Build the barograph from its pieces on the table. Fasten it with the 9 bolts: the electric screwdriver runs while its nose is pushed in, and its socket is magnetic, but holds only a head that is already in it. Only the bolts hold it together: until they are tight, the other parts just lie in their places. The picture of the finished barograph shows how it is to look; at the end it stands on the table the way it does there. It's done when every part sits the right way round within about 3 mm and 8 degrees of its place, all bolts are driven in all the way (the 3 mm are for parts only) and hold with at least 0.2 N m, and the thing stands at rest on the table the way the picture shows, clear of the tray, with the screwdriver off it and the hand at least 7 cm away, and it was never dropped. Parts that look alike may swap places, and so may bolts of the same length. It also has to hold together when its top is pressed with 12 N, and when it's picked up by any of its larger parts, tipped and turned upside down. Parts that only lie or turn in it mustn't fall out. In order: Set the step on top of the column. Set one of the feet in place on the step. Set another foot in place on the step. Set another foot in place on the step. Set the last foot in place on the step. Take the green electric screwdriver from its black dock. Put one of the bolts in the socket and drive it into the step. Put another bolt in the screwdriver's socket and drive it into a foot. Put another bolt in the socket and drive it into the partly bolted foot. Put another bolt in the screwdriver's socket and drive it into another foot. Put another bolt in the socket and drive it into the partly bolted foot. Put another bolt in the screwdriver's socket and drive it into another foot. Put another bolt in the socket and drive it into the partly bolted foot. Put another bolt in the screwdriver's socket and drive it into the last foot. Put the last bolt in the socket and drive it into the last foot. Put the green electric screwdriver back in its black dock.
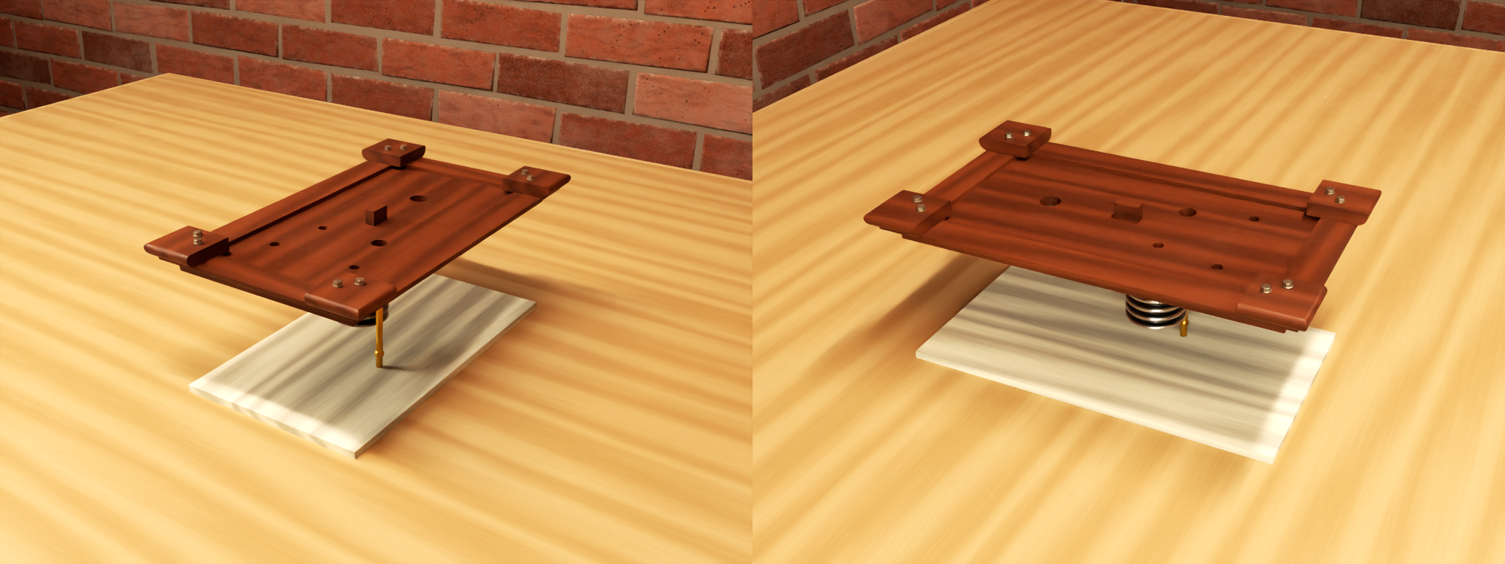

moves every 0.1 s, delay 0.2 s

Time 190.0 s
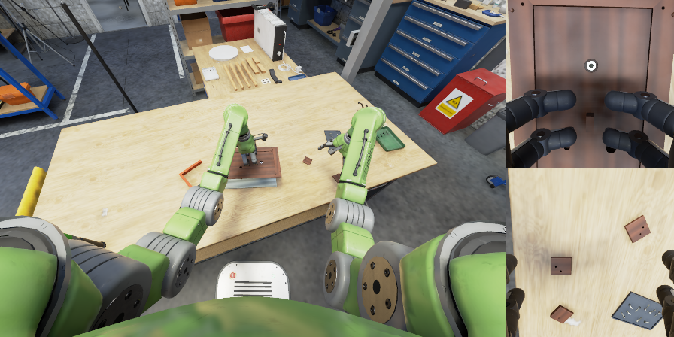C557 R587654364500599514452487587126t518426647i518574647m482574647r482426647e562617286 L498660369522597503504502400022t518519631i518481631m482481631r482519631e463617296

hold
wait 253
B501497504
B503489517
B507478534
B511468549
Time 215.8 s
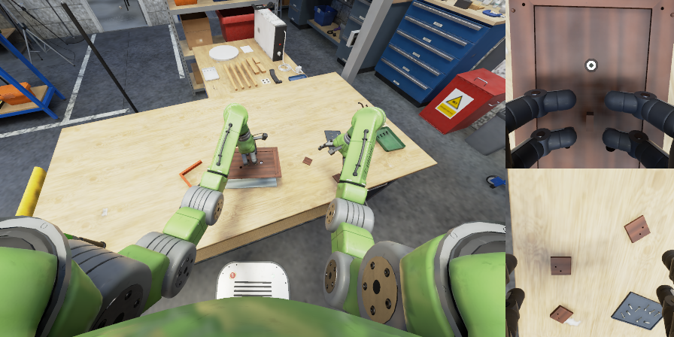C557 R588654364500599515452487587126t518426647i518574647m482574647r482426647e564617286 L498659369523597503504502400022t518519631i518481631m482481631r482519631e464617296

B513462559
B514458564
B514459563
B513463557
B510470546
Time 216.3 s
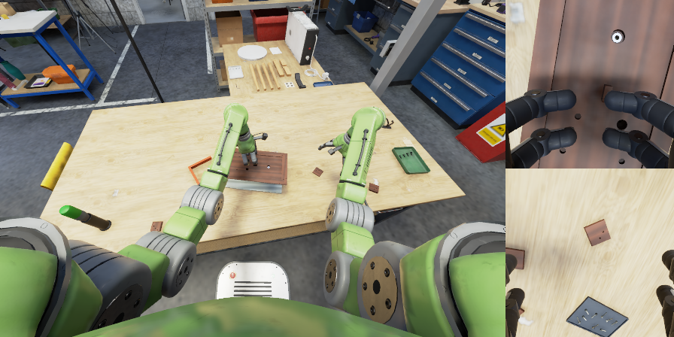C557 R587654364500599514452487587126t518426647i518574647m482574647r482426647e563617288 L497660369522597503504502400022t518519631i518481631m482481631r482519631e463617296

B507480532
B503492515
hold
hold
hold
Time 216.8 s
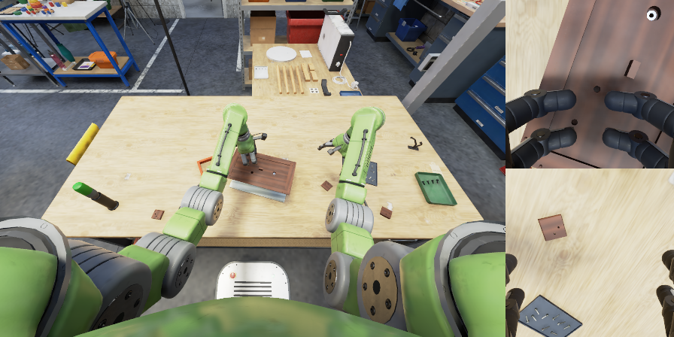C557 R586654363500599514452488587126t518426647i518574647m482574647r482426647e561617285 L497660368522597503504502400022t518519631i518481631m482481631r482519631e462617295

hold
hold
hold
hold
hold
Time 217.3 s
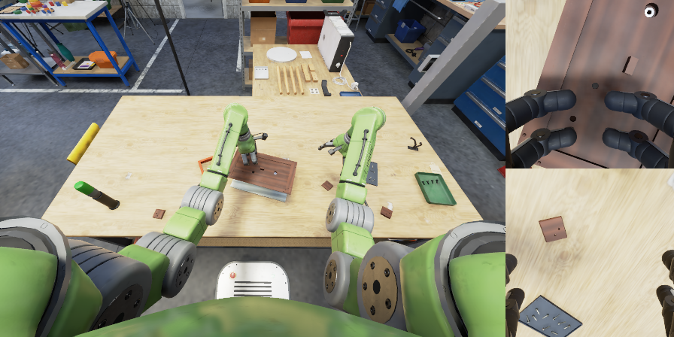C557 R587654364500599514452487587126t518426647i518574647m482574647r482426647e562617286 L497660369522597503504502400022t518519631i518481631m482481631r482519631e463617296

hold
hold
hold
hold
hold
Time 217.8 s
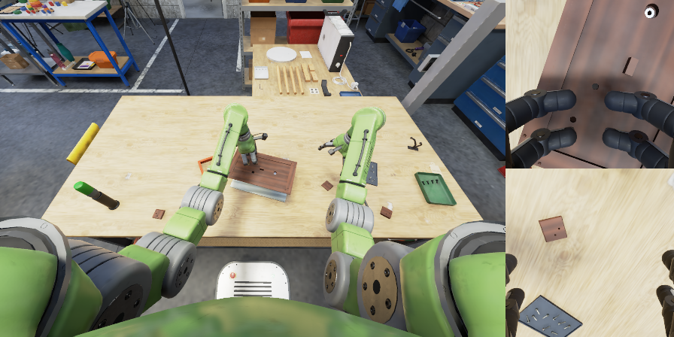C557 R587654364500599514452487587126t518426647i518574647m482574647r482426647e562617286 L498660369522597503504502400022t518519631i518481631m482481631r482519631e463617296

hold
R499499498500501500500
R499500498500503500500t500501500i500499500m500499500r500501500
R500503498500508501500t500502501i500497501m500497501r500503501
R500507497499514502500t500511504i500483505m500483505r500517505
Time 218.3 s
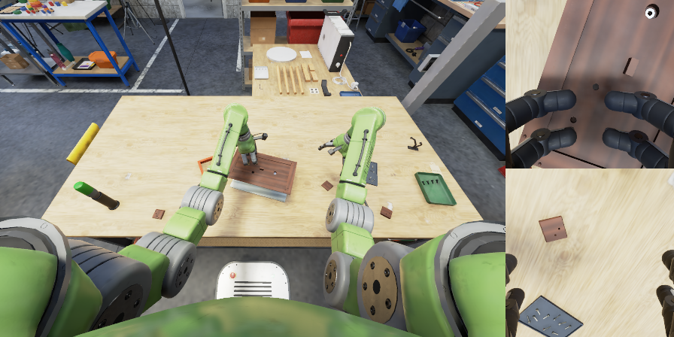C557 R587655363500599514455487588126t518427647i518573647m482573647r482427647e562617285 L498660369522597503504502400022t518519631i518481631m482481631r482519631e463617296

R501511494498522503500t500521505i500469506m500469506r500531506
R501515493498530504500t500530504i500455503m500455503r500545503
R501517492498536504500t500523501i500464499m500464499r500536499
R501519491498538504500t500520497i500470494m500470494r500530494
R501519491498539503500t500513495i500483492m500483492r500517492
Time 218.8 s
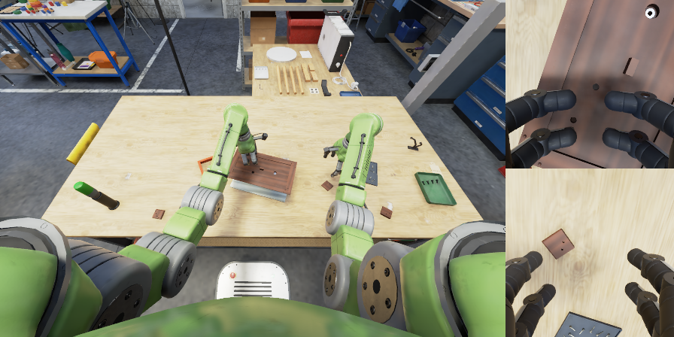C557 R588662361500599511499489599057t518457652i518530652m482530652r482470652e562618283 L498660369522597503504502400022t518519631i518481631m482481631r482519631e463617296

R501519492497539503500t500519491i500483488m500483488r500517488
R501519492497539503500t500515493i500490492m500490492r500510492
R501520491498539503500t500485499i500531502m500531502r500469502e500506497
R501520491498539502500t500483496i500530499m500530499r500470499
R501519491498539501500t500493494i500509489m500509489r500491489
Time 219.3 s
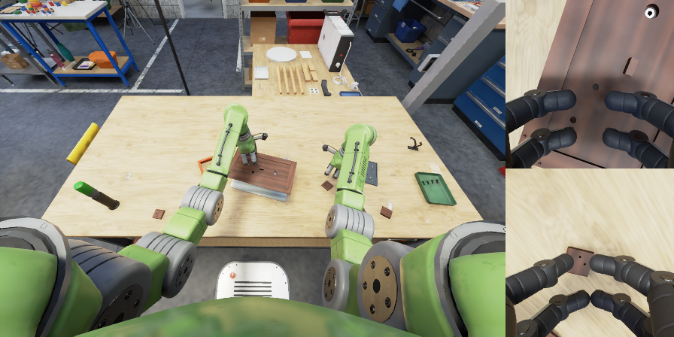C557 R589674355500600505573497568038t518469645i518523644m482523644r482477644e562619281 L498659369522597503504502400022t518519631i518481631m482481631r482519631e463617296

R501518491498539501500t500508488i500498487m500498487r500502487
R501519491498538501500t500504492i500504496m500504496r500496496
R502517492498534500500t500497496i500506497m500506497r500494497
R501514494498528500500t500501497i500499498m500499498r500501498
R500511496499519500500t500504497i500497497m500497497r500503497
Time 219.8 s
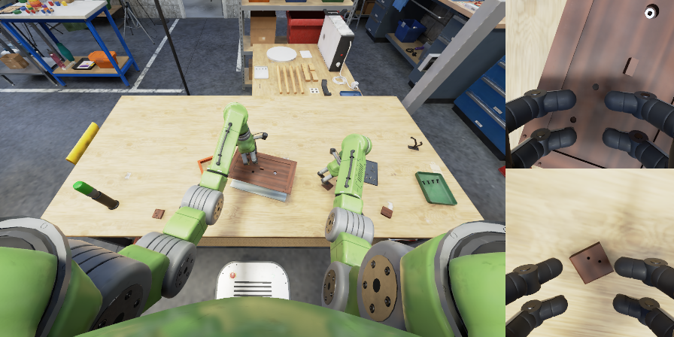C557 R590683352500600501599500510046t518469634i518531633m482531633r482469633e562620279 L498659369522597503504502400022t518519631i518481631m482481631r482519631e463617296

R500510497500511500500t500503498i500497499m500497499r500503499
R500509497500505500500t500502499i500498500m500498500r500502500
R499507498
R499504499
R499501500t500501500
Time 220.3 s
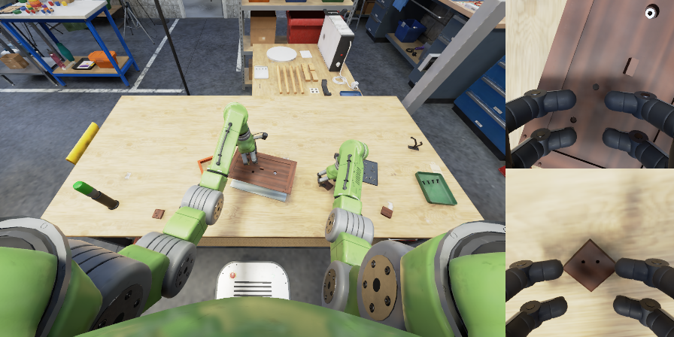C557 R591689350500600499599500490039t518472630i518527631m482527631r482473631e562620279 L498659369522597503504502400022t518519631i518481631m482481631r482519631e463617296

hold
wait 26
R499500499
R499503499
R500507500
R501512501
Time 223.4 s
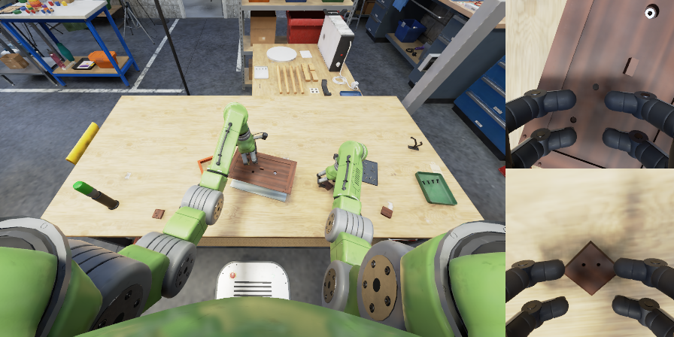C557 R591690350500600499600500490038t518473630i518527631m482527631r482473631e562621279 L498659369522597503504502400022t518519631i518481631m482481631r482519631e463617296

R500514501
R499510499
R500504499501500499500
hold
hold
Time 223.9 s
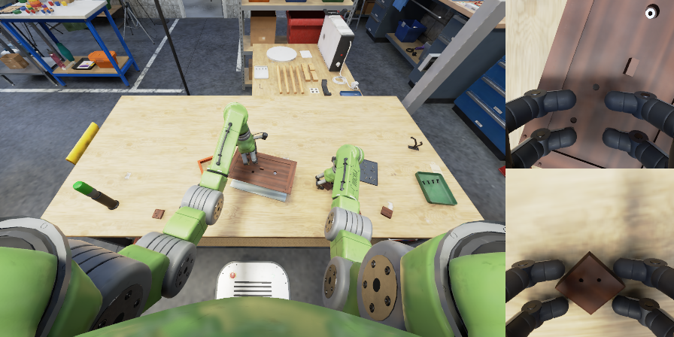C557 R591696351500600500599500490037t518473630i518527630m482527631r482473630e562622280 L498659369522597503504502400022t518519631i518481631m482481631r482519631e463617296

hold
Rt500503500i500496500m500496500r500504500
Rt500504500i500495500m500495500r500505500
Rt500504500i500495500m500495500
Rt500503500i500495500m500495500r500505500
Ri500495500m500495500r500504500
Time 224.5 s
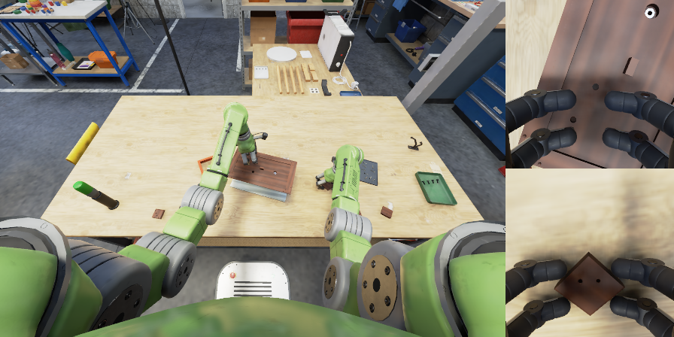C557 R591696351501600500599499490031t518476630i518523630m482523630r482477630e562622280 L498659369522597503504502400022t518519631i518481631m482481631r482519631e463617296

R499500499t500502500i500500501m500495500r500501500
Rt500499500i500499500m500499500r500501500
Rt500502498i500494497m500495497r500506497
Rt500505497i500489495m500490495r500511495
Rt500507497i500487494m500489494r500513494
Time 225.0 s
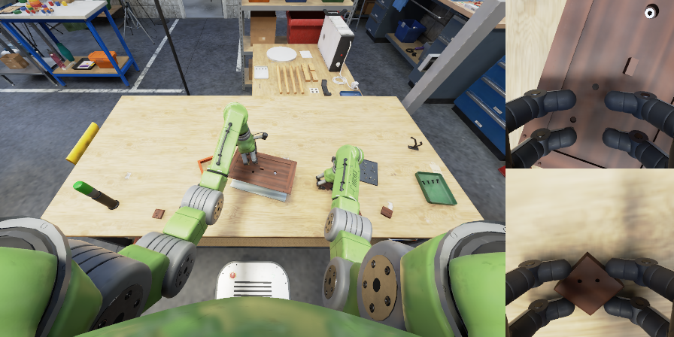C557 R591696351501600500599499490026t518478630i518520630m482519630r482479630e562622280 L498659369522597503504502400022t518519631i518481631m482481631r482519631e463617296

Rm500490495r500512495
Ri500489495m500491496
hold
hold
hold
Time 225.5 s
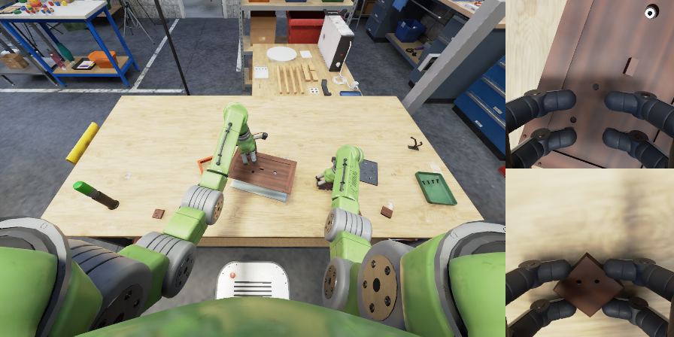C557 R591696351501600500599499490024t519478630i518519630m482518629r482480629e562622280 L498659369522597503504502400022t518519631i518481631m482481631r482519631e463617296

hold
Rm500491497
hold
hold
hold
hold
hold
hold
hold
hold
Rt500507497
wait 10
Ri500489494
Rr500510496
Rt500507496
hold
hold
hold
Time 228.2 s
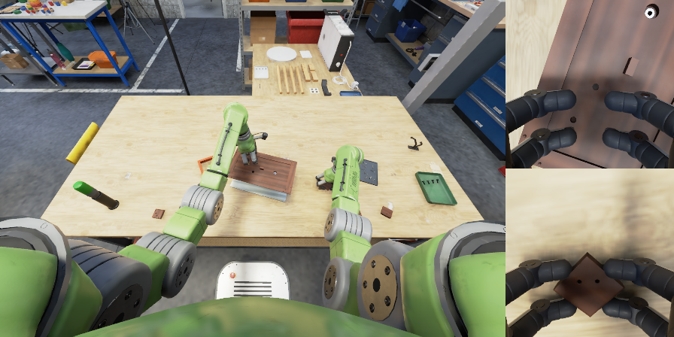C557 R591696351501600500599499490024t519479630i518519630m482518629r482480629e562622280 L498659369522597503504502400022t518519631i518481631m482481631r482519631e463617296

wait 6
R499499499
R499496499
R498491499500499500500
R496484501500496500500r500511496
R491479503500490500500
R483475506500479501500
R476472510499469501500e494495508
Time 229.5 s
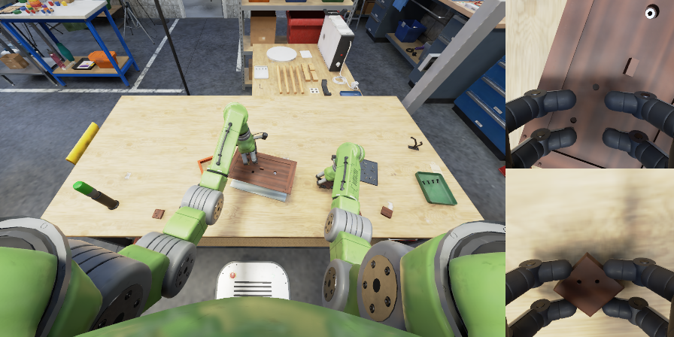C557 R589690352501600500600499498024t519479630i518519630m482518629r482480630e561621280 L498659369522597503504502400022t518519631i518481631m482481631r482519631e463617296

R470470513499462501500
R467468514500458502500m500492497
R467469512500458502500
R469472509500460501500
R470475509500461501500
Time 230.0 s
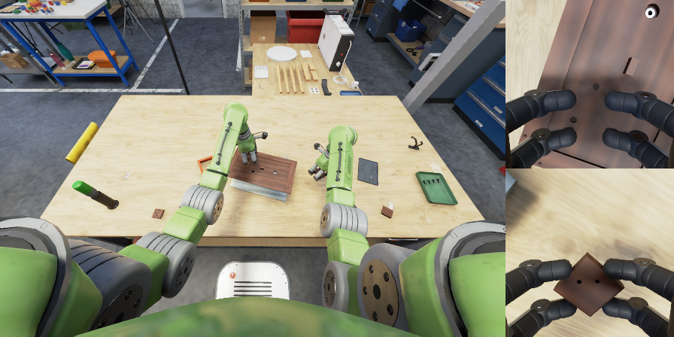C557 R572672359499600500573501569024t519479630i518519630m482518629r482481630e557616284 L498658369522597503504502400022t518519631i518481631m482481631r482519631e463617296

R471477508500461501500
R470478507500459501500e491496511
R470480506501458500500 Le500496501
R470484505501457500500
R471488505501459500500
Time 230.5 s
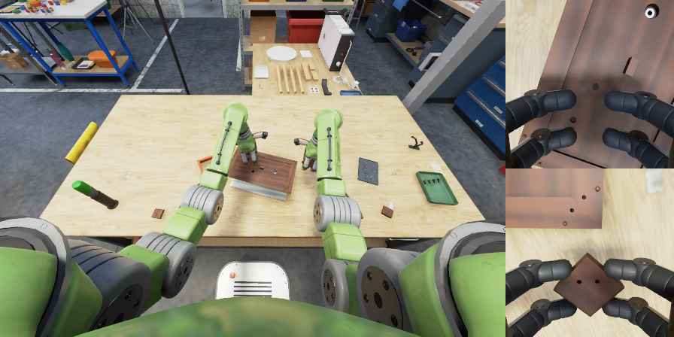C557 R556661364499600500503500600024t519479630i518519630m482518629r482481630e551613288 L498658369522597503504502400022t518519631i518481631m482481631r482519631e463617296

R476495503501466499500
R482500503500475499500
R489508501500485500500e496508504
R496514499500493501500
R499511499
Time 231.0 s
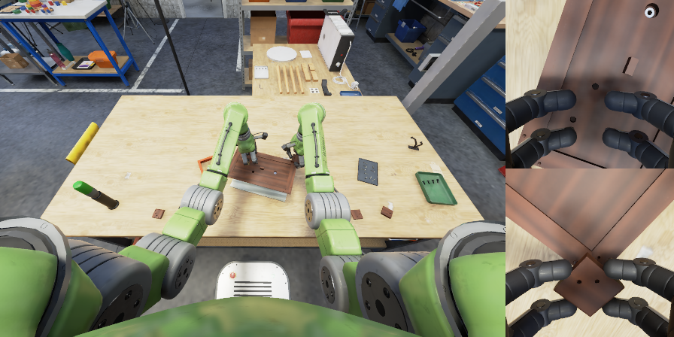C557 R547660366500600500456500590024t519479630i518519630m482518629r482481630e547614290 L498658369522597503504502400022t518519631i518481631m482481631r482519631e464616296

R500505499501500500500
R499502499
R499500499
hold
hold
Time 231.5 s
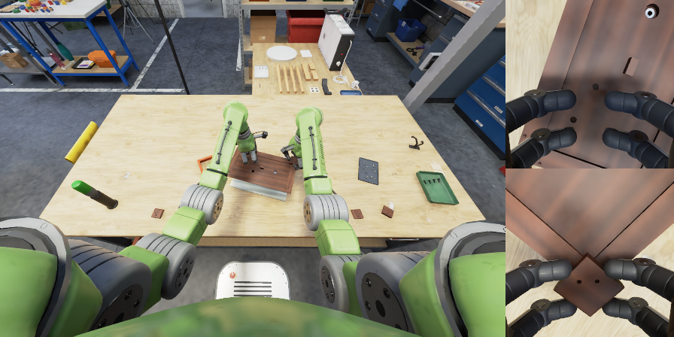C557 R546663366500600500454499589024t519479630i518519630m482518629r482481630e547615290 L498657369522597503504502400022t518519631i518481631m482481631r482519631e463616296

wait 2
Rr501511495
Rr501511495
Rm501492498r501511495
Rm501492498r501511495
Rm501492497r501511495
Ri501488494m501491497r501511495
Ri501488494m501491497r501511495
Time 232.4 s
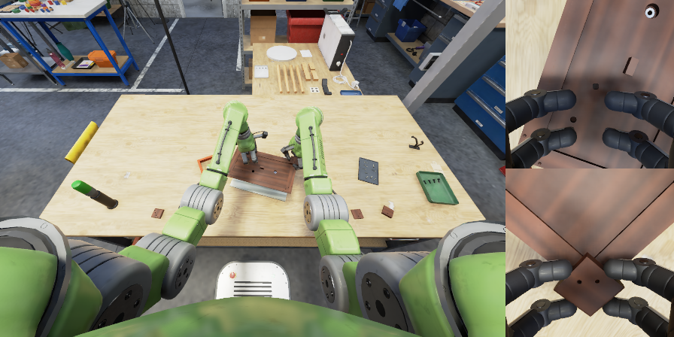C557 R546663366500600500454499589024t519479630i518519630m482518630r482481630e547615290 L498657369522597503504502400022t518519631i518481631m482481631r482519631e463616296

Ri501488494m501492497r501511495
Ri501489494m501492497r501511495
Ri501489494m501492497r501511495
Ri501488494m501492497r501511495
Ri501488494m501492497r501511495
Ri501488494m501492497r501511495
Ri501489494m501492497r501511495
Ri501489494m501492497r501511495
Ri501488494m501492497r501511495
Ri501488494m501492497r501511495
Ri501488494m501492497r501511495
Ri501488494m501492497r501511495
Ri501488494m501492497r501511495
Ri501488494m501492497r501511495
Ri501488494m501492497r501511495
Ri501488494m501491497r501511495
Ri501488494m501491497r501511495
Ri501488494m501492497r501511495
Ri501488494m501492497r501511495
Ri501488494m501492497r501511495
Ri501488494m501491497r501511495
Ri501488494m501491497r501511495
Ri501488494m501491497r501511495
Ri501488494m501492497r501511495
Ri501488494m501492497r501511495
Ri501488494m501491497r501511495
Ri501488494m501491497r501511495
Ri501488494m501491497r501511495
Ri501488494m501491497r501511495
R499501499499500500500i501488494m501491497r501511495
R499502500499501500500i501488494m501491497r501511495
R500502500499501500500i501488494m501491497r501511495
R500503500499501500500i501488494m501491497r501511496
R500503499i501488494m501491497r501511496
R499503499i501488494m501491497r501511496
R499503499i501488494m501491497r501511495
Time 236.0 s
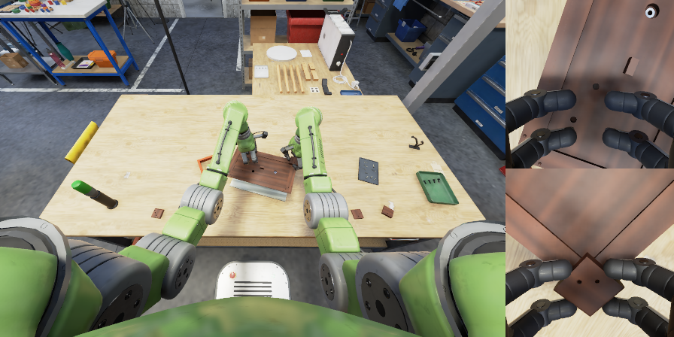C557 R546665366500600498455501589024t519479630i518519630m482518630r482481630e547615291 L498657369522597503504502400022t518519631i518481631m482481631r482519631e463616296

Ri501488494m501491497r501511495
Ri501489494m501491497r501511495
Ri501489494m501491497r501511495
Ri501489494m501491497r501511495
Ri501489494m501491496r501511495
Rt500506497i501489494m501492496r501510495
Rt500503499i501495498m501496499r501505498
Rt500499500i500500501m500500501r500500501
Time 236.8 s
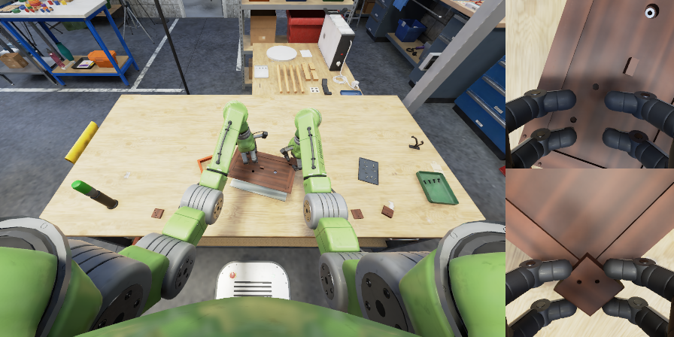C557 R546666366500600499455501589024t519479630i518519630m482518630r482481630e547615291 L498657369522597503504502400022t518519631i518481631m482481631r482519631e463616296

R499500499i500501500m500501500r500499500
Rt500498500i500502500m500502500r500499500
Rt500498500i500503500m500502500r500498500
Rt500497500i500503500m500503500r500498500
Ri500503500
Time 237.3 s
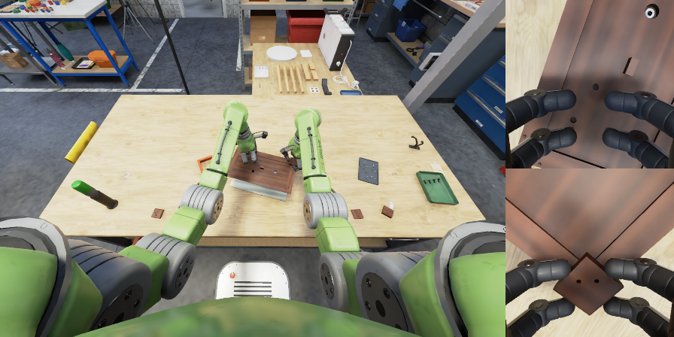C557 R546666367500600499455501589027t519477630i518520630m482520630r482478630e547615291 L498657369522597503504502400022t518519631i518481631m482481631r482519631e463616296

Rt500499500i500503500r500498500
Ri500503500r500499499
Rt500501500i500502500m500499500
R500497499t500499500i500502501m500501500
R500493499t500499500m500501500
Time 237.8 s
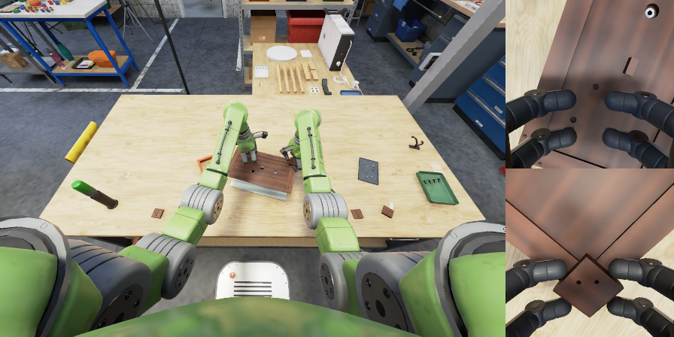C557 R546666366499600499455501589032t519475630i518524629m482522630r482476630e547615291 L498657369522597503504502400022t518519631i518481631m482481631r482519631e463616296

R500485499i500502500m500503500r500499500
R500476499t500500501i500501500r500499501
R500476499t500499501i500501500m500503500r500498501
R500484499
R499492499
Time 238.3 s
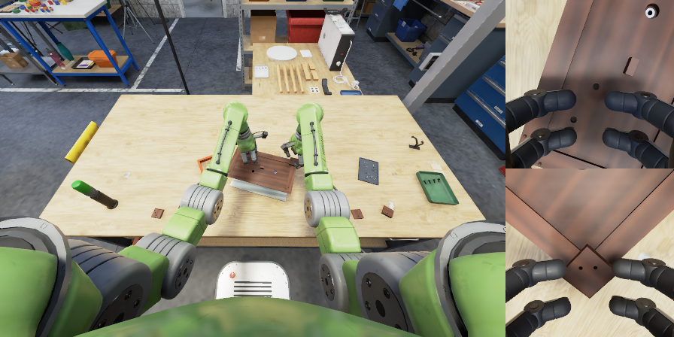C557 R546657367500600499455501589035t519474630i518525630m482525630r482475630e547611291 L498657369522597503504502400022t518519631i518481631m482481631r482519631e463616296

R500496499
hold
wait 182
R501500498
R504501496500498500500
R512503493500495500500
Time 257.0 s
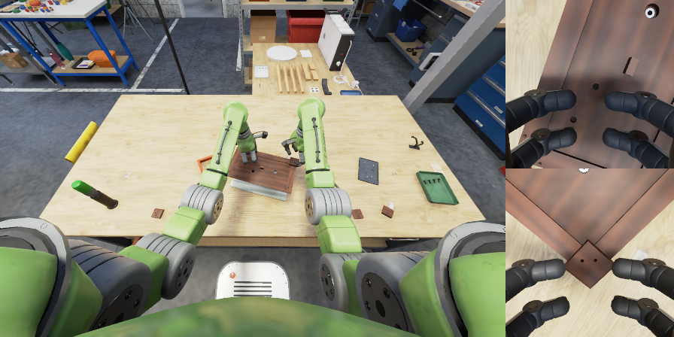C557 R546655366500600499455501589036t519473631i518526630m482526630r482474630e547610292 L498657369522597503504502400022t518519631i518481631m482481631r482519631e463616296

R521505489500493500500
R531508484500490500500
R538510480500486500500
R543511478500484500500
R546512477500484499500
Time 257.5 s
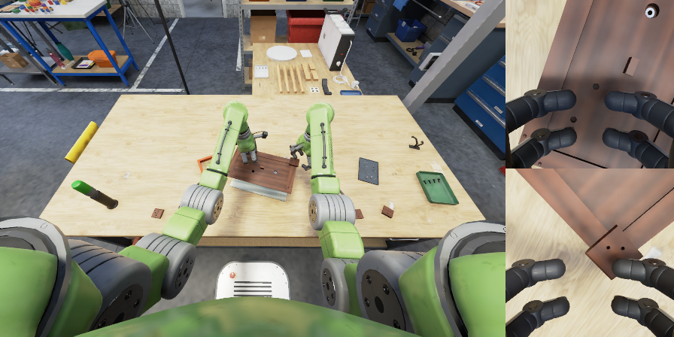C557 R557659361499600498443501582036t519473631i518526630m482526630r482474630e552615286 L498657369522597503504502400022t518519631i518481631m482481631r482519631e464616296

R546512477500484499500e514518487
R545512477500484500500 Le500499502
R546512477500484500500
R546511478500484499500i500501500
R546513477500484499500
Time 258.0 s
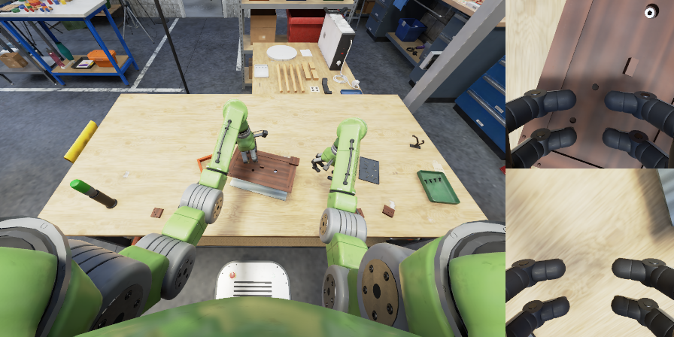C557 R582664349499600499421500561036t519473631i518526630m482526630r482474630e560622278 L498656369522597503504502400022t518519631i518481631m482481631r482519631e463614296

R546512477500484499500
R545512477501484499500
R544512477501483499500
R544511478500483499500
R545512478500484499500
